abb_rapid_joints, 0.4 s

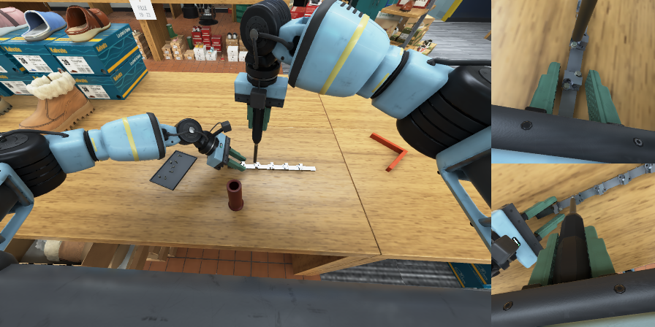R joints 124 9 -81 72 -89 100 73, 565 -12 954, -1 1 -100, -17 -99 -1, 27. L joints 107 33 -98 84 -58 40 -60, 560 35 783, 1 -74 -67, -100 -2 0, 30. Torso joints 358. Base. Camera 206 4 1250, 60 3 -80, 5 -100 0
T_ROB_R: MoveAbsJ [123.6,8.5,-81.3,71.9,-89.3,99.7,73.5], vmax, fine, tool0;
T_ROB_R: g_MoveTo 27.3;
T_ROB_L: MoveAbsJ [107.2,32.7,-98.5,84.2,-57.8,39.6,-60.3], vmax, fine, tool0;
T_ROB_L: g_MoveTo 30.2;
Set_torso [357.5];
Set_base [0.0,0.0,0.0];

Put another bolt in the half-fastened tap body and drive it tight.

T_ROB_R: MoveAbsJ [134.5,8.4,-82.7,68.5,-80.1,103.3,71.9], vmax, fine, tool0;
T_ROB_R: g_MoveTo 0.0;
T_ROB_L: MoveAbsJ [111.8,34.3,-99.5,87.2,-58.8,41.4,-56.5], vmax, fine, tool0;
T_ROB_L: g_MoveTo 34.3;
Set_torso [350.5];
Set_base [0.0,-0.2,0.0];
